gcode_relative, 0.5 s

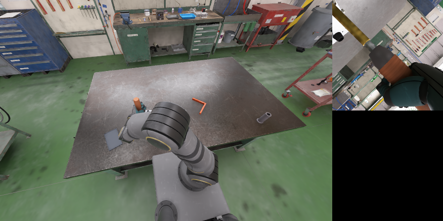R 436 173 1054, 54 -84 -8, 84 54 -5, 0, tips 30 55 85, 16 30 60, 5 29 59. Base. Camera 11 145 1548, 58 -12 -80, -20 -98 0

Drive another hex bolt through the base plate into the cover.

G91 G1 X0.1 Y0.4 Z2.7
